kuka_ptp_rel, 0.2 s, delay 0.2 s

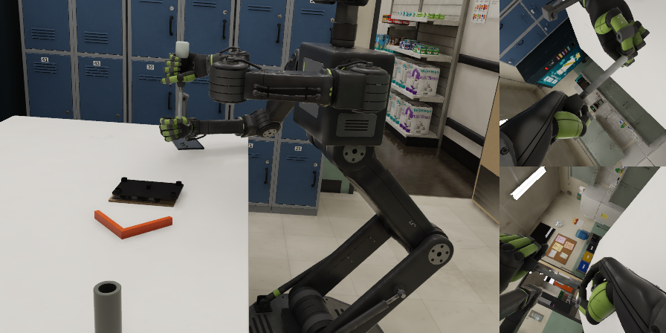R joints 11 40 -17 93 146 -54 3, 439 -153 163, -28 92 28, 96 29 0, 0, tips 18 40 106, 19 53 107, 6 44 64, -10 42 58, -22 41 52. L joints 89 -5 -88 103 8 -94 -7, 500 -135 304, 92 38 -5, -37 91 17, 0, tips 35 -65 102, 20 -37 69, 5 -36 69, -9 -31 66, -21 -29 65. Torso joints 341. Base. Camera 553 1269 507, -22 -92 -31, -98 21 7

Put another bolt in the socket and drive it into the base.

L: PTP_REL {A1 -0.05, A2 0.16, A3 -0.03, A4 0.00, A5 -0.05, A6 0.16, A7 0.00}
